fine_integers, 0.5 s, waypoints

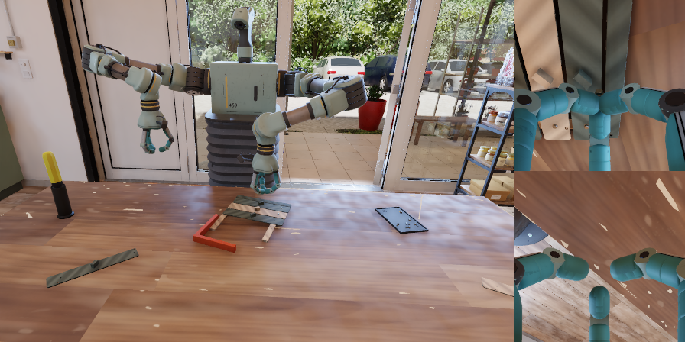R 367 -290 174, 0 0 -100, 28 -96 0, 21, tips 0 -19 133, 16 9 132, -16 10 133. L 413 100 51, 1 -1 -100, -97 -24 0, 0, tips 0 8 133, 6 -4 133, -7 -4 133. Base. Camera 1322 106 511, -92 -3 -38, -5 100 2
36716,-28997,17380,31095,4414,45,2148,0,-1863,13299,1640,925,13211,-1616,953,13266,41304,9951,5119,24735,-19356,117,0,0,776,13326,636,-393,13341,-710,-388,13273,0,0,0

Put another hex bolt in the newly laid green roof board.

36932,-28821,17353,31077,4411,6,2202,0,-1859,13306,1627,926,13217,-1677,892,13264,41487,10118,4996,24716,-19330,106,0,0,499,13103,429,-103,13142,-434,-221,13090,4240,3349,-2
